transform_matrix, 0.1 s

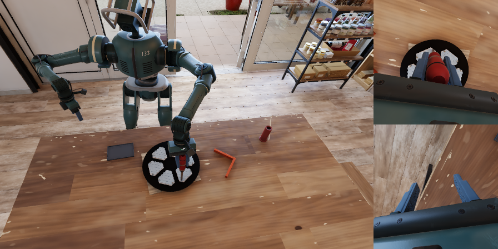R 339 -320 154, 0 1 -100, 66 75 0, 70. L 652 283 207, 26 6 -96, 24 -97 0, 30. Base. Camera 1100 282 983, -66 1 -75, -2 100 4
right matrix: -0.752 0.660 -0.003 0.339 0.660 0.752 0.006 -0.320 0.007 0.002 -1.000 0.154; gripper: 0.070
left matrix: 0.937 0.236 0.258 0.652 0.228 -0.972 0.059 0.283 0.265 0.004 -0.964 0.207; gripper: 0.030
base: 0.000 0.000 0.000

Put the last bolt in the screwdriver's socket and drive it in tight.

right matrix: -0.751 0.660 -0.002 0.339 0.660 0.751 0.006 -0.320 0.006 0.003 -1.000 0.154
left matrix: 0.937 0.236 0.259 0.652 0.228 -0.972 0.059 0.284 0.266 0.004 -0.964 0.206; gripper: 0.000
